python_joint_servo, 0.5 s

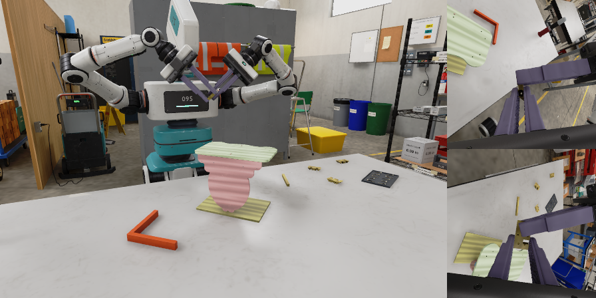R joints 125 39 -90 100 -59 61 -89, 466 -4 326, 29 64 -71, 31 64 71, 27. L joints 107 41 -70 95 -53 73 47, 442 17 324, 6 -76 -65, -30 -63 71, 9. Torso joints 205. Base. Camera 1385 -324 409, -89 36 -27, 37 93 0
right.servo_j([2.182, 0.687, -1.563, 1.754, -1.031, 1.072, -1.550])
right.gripper.move(0.027)
left.servo_j([1.859, 0.719, -1.230, 1.666, -0.927, 1.268, 0.818])
left.gripper.move(0.009)
torso.move(0.205)
base.move(0.000, 0.000, 0.000)

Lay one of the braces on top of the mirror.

right.servo_j([2.187, 0.693, -1.558, 1.752, -1.024, 1.083, -1.553])
right.gripper.move(0.043)
left.gripper.move(0.000)
